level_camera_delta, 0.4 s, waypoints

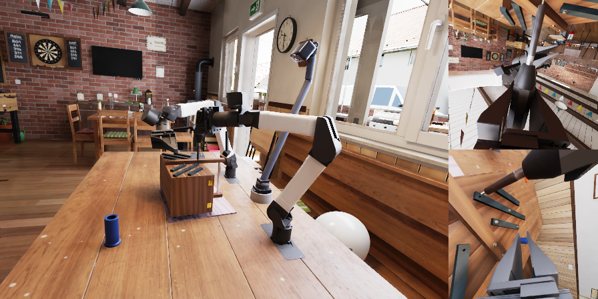R -175 241 908, 28 44 -86, 1 -89 -45, 14. L -90 164 926, -84 15 52, -53 0 -85, 34. Camera 483, 2 24 97, 100 -7 0

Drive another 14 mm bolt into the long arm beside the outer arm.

R500500500500500500501 L498505502499500499489
